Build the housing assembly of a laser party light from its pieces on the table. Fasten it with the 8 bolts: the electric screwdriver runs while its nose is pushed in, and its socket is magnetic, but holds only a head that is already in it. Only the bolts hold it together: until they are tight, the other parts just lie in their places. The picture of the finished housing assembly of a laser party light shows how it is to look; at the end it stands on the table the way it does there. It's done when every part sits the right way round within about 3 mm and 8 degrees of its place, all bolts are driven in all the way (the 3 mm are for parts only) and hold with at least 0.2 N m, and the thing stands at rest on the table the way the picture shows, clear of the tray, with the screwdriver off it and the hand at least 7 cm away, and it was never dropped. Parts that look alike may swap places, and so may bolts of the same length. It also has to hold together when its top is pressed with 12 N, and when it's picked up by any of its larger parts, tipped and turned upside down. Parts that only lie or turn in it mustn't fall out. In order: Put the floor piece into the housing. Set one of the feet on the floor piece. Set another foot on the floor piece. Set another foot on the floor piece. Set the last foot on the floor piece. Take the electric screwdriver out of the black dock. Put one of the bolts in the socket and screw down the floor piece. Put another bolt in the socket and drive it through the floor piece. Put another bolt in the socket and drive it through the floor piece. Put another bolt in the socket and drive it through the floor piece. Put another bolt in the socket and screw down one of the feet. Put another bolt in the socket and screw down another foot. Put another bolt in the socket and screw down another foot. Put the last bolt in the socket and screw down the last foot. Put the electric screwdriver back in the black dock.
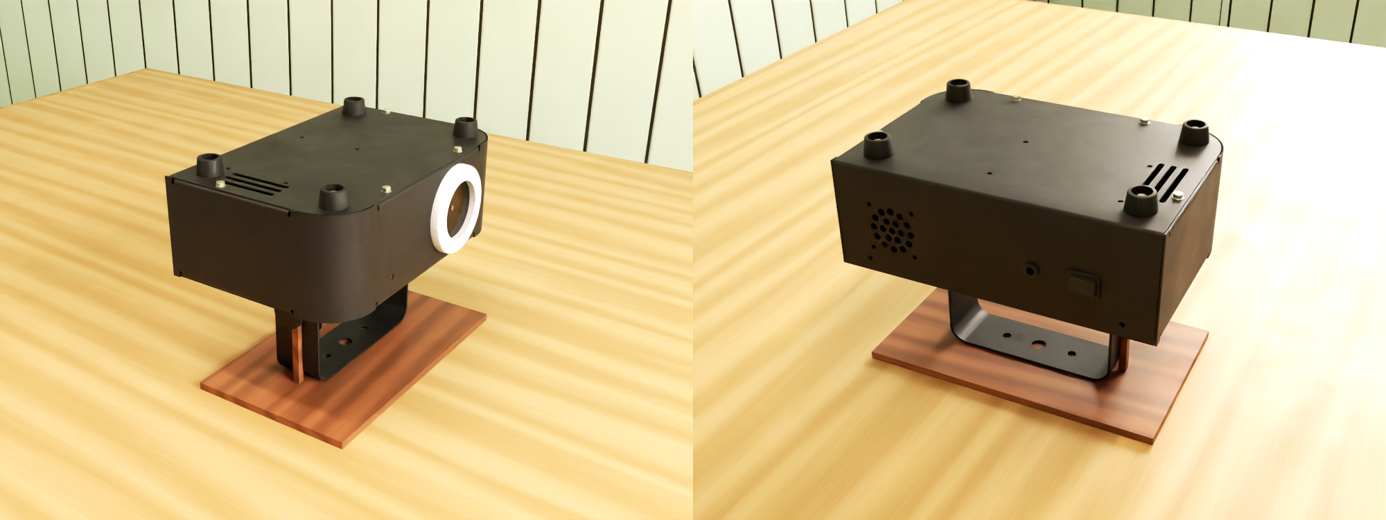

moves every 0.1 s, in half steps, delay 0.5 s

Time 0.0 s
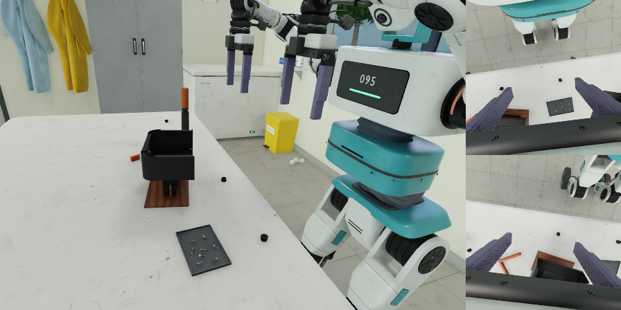C524 R507544491501600500534499406128e555493548 L545541416499600499533500406128e569482346

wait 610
L496494489501490502500
L494488475501474502500
L487492449501456504500
L481502424501440508460
L477512408501434510460
L476520405503434508460e548502431
L476526405504438507500
L477528407504440507500
L477532407504442507460
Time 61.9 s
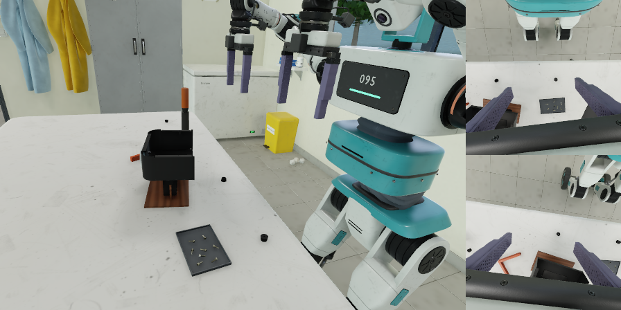C524 R507544491501600500534499406128e555493548 L543540411497600499550501414128e572481341

L477534407504444507460
L477534407506444506460e547524452
L475536407506444506460
L475536407507446508460
L477538407507446508460
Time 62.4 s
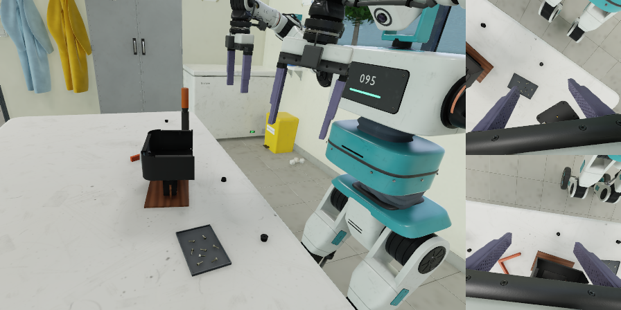C524 R507544491501600500534499406128e555493548 L537545385490599499590509458090e584484322

L475540407509446508472
L475540407509448508500
L476540409509448508500e532526476
L474542410511446507500
L474542410511446507500
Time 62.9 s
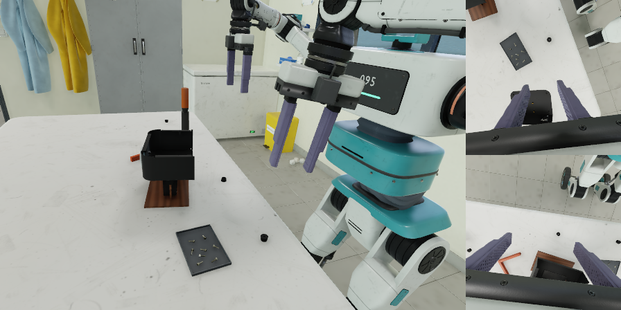C524 R507544491501600500534499406128e555494548 L531555360485599499598516511048e596491309

L476544411511446507500
L474544412513446508500
L474546412514446510500
L475550413516446509500
L476550415515446508500e503520495
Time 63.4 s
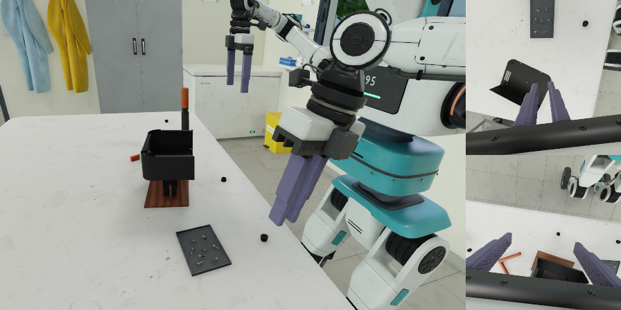C524 R507544491501600500534499406128e555493548 L524566335479598499579518559020e606500301

L474552424515446508500
L474554435516448509500
L478548455513460506500
L486534477506478504500
L490518495501492502500
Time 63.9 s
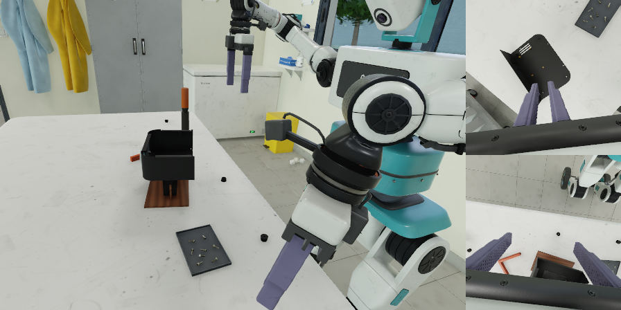C524 R507544491501600500534499406128e555493548 L517579311473596500538511592020e610509298

L496508499
L498502501
L500502500
hold
hold
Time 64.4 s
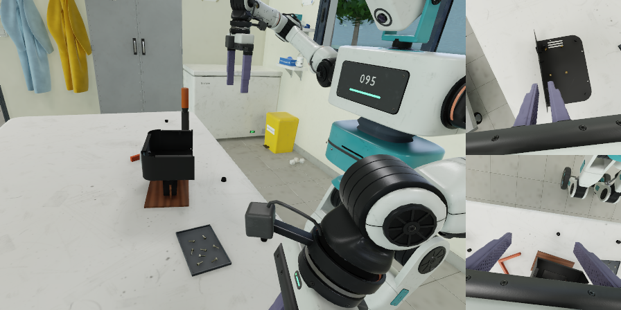C524 R507544491501600500534499406128e555493548 L511592296468595500499500600020e607514298

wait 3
R501500502497504499500
R499502504495510497500
R497502505490514497500e507512508
R496502508488520496500
R496504508485526492500e511524515
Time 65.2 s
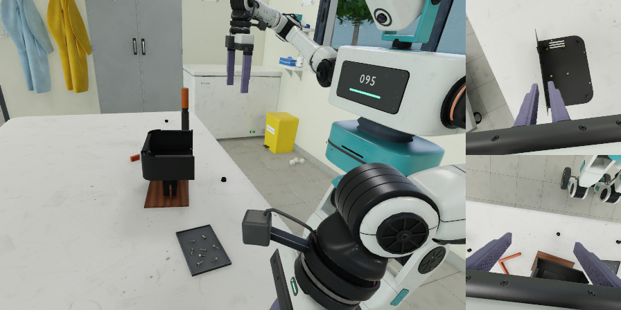C524 R507544491501600500534499406128e555493548 L511593296467595499498500600020e607515298

R496508508480530492500e512528517
R494508506477534489500
R492510503474536486500e508542518
R491514499473538482500e508546516
R490514495472540480500e503552514
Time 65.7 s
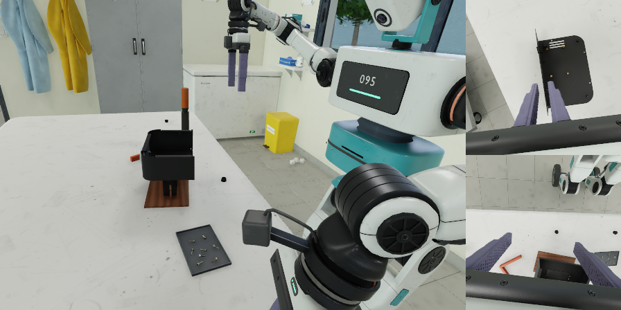C524 R507544493503600491521491403128e556496550 L511593296467595499498500600020e607515298

R488514489470540474500e498558511
R485516480467540471500e491560505
R482518470468538467500e485562501
R481516462468534462500
R478512453469530460500e468562486
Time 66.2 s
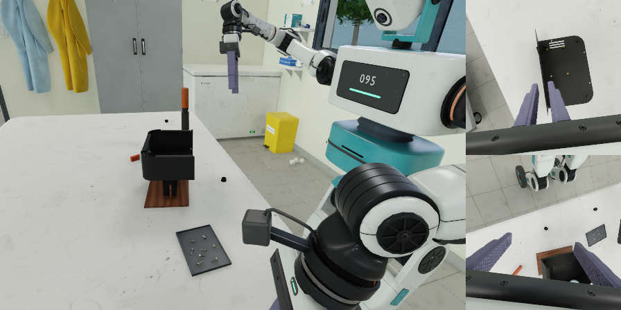C524 R504547494510594466485468407128e559507555 L511593296467595499498500600020e607515298

R476510443471526457500e461552479
R476506430474520456500e452548472
R478504423480516454500e445546462 L500502500
R480496416486510452500e440534455
R485494412490506453500e438520449
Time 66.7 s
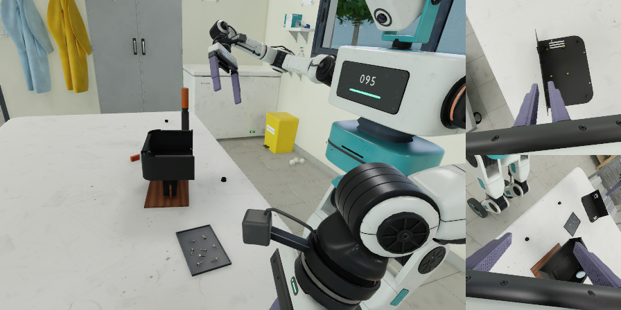C524 R499551487519574435442455432128e555525556 L511593296467595499498500600020e607515298

R486488408495502455500e436512443
R489484406501500460500e438496441
R494482409508498461500e439488438
R498478412514498466500e443476437
R497476417518498471500e449466437
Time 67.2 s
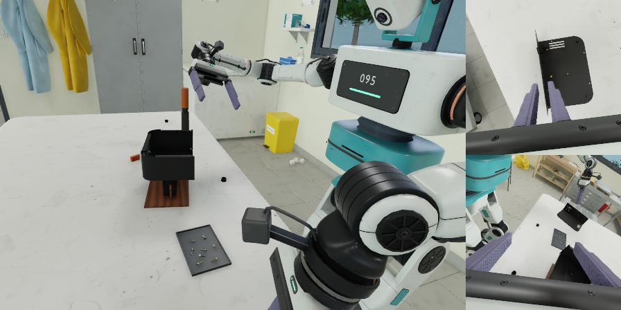C524 R493553467535548419417476450128e541537546 L511593296467595499498500600020e606514298

R499474422521500474500e455456437
R499476429524500477500e463452441 Le502500499
R499478435526502483500e468448443
R498478444527504487500e476450449
R498474452527506491500e484444453 Le502500499
